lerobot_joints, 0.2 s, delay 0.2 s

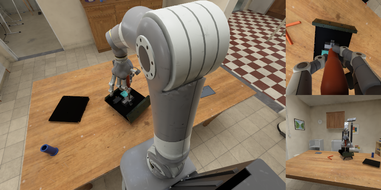R joints -22 5 -22 113 -18 76 -144, 484 12 255, -4 1 -100, -51 86 3, 18, tips 0 -24 175, 30 5 177, 0 18 177, -30 94 176. Torso joints 673. Base. Camera 7 124 776, 56 -26 -79, -42 -91 0
{"j1.pos": -22.4, "j2.pos": 5.2, "j3.pos": -22.4, "j4.pos": 113.3, "j5.pos": -18.2, "j6.pos": 76.1, "j7.pos": -143.7, "grip.pos": 12, "thumb_x.pos": 0.0, "thumb_y.pos": -23.9, "thumb_z.pos": 174.6, "index_x.pos": 30.3, "index_y.pos": 5.3, "index_z.pos": 177.4, "middle_x.pos": 0.0, "middle_y.pos": 17.5, "middle_z.pos": 177.2, "ring_x.pos": -30.3, "ring_y.pos": 94.1, "ring_z.pos": 175.9, "t1.pos": 673.3, "forward.pos": 0.0, "left.pos": 0.0, "turn_left.pos": 0.0}

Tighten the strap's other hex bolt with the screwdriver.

{"j1.pos": -22.0, "j2.pos": 1.4, "j3.pos": -22.6, "j4.pos": 117.4, "j5.pos": -18.8, "j6.pos": 74.2, "j7.pos": -143.1, "grip.pos": 2, "thumb_x.pos": 0.0, "thumb_y.pos": -1.6, "thumb_z.pos": 165.4, "index_x.pos": 30.3, "index_y.pos": -5.3, "index_z.pos": 172.4, "middle_x.pos": 0.0, "middle_y.pos": -10.3, "middle_z.pos": 162.7, "ring_x.pos": -30.3, "ring_y.pos": 94.1, "ring_z.pos": 175.9, "t1.pos": 673.3, "forward.pos": 0.0, "left.pos": 0.0, "turn_left.pos": 0.0}
